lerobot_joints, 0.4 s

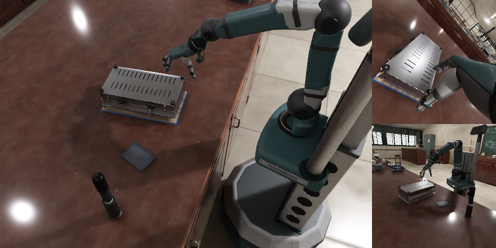R joints -10 -2 118 27 0, 523 101 154, 0 0 -100, 98 18 0, 96, tips 15 -12 123, 21 101 126, 4 106 125. Torso joints 419. Base. Camera 13 847 944, 34 -53 -78, -84 -53 -1
{"j1.pos": -10.4, "j2.pos": -2.4, "j3.pos": 118.3, "j4.pos": 26.9, "j5.pos": 0.0, "grip.pos": 100, "thumb_x.pos": 15.2, "thumb_y.pos": -12.2, "thumb_z.pos": 123.0, "index_x.pos": 21.0, "index_y.pos": 101.2, "index_z.pos": 125.6, "middle_x.pos": 4.2, "middle_y.pos": 106.1, "middle_z.pos": 125.5, "t1.pos": 419.3, "forward.pos": 0.0, "left.pos": 0.0, "turn_left.pos": 0.0}

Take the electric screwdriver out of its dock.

{"j1.pos": -15.4, "j2.pos": -3.6, "j3.pos": 120.1, "j4.pos": 23.6, "j5.pos": -6.2, "grip.pos": 91, "thumb_x.pos": 15.4, "thumb_y.pos": -1.3, "thumb_z.pos": 125.5, "index_x.pos": 20.8, "index_y.pos": 97.5, "index_z.pos": 126.4, "middle_x.pos": 3.8, "middle_y.pos": 101.1, "middle_z.pos": 125.4, "t1.pos": 419.3, "forward.pos": -0.1, "left.pos": 0.0, "turn_left.pos": 0.0}
